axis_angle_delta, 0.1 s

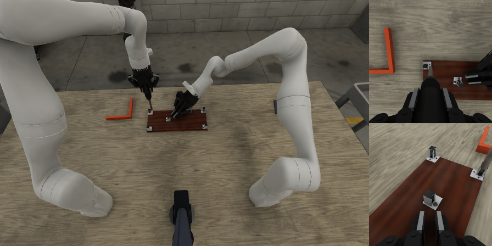R 479 9 39, -39 68 -61, 87 50 0, 13. L 508 137 200, 4 0 -100, 0 -100 0, 28. Camera -90 -4 813, 55 -3 -84, -5 -100 0

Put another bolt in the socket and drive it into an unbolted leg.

right position: 0.0 -0.1 -0.2; rotation: -0.88 -0.05 -0.46 0.2
left position: 0.1 0.2 -0.8; rotation: -0.43 -0.87 0.23 0.1; gripper: 0.0
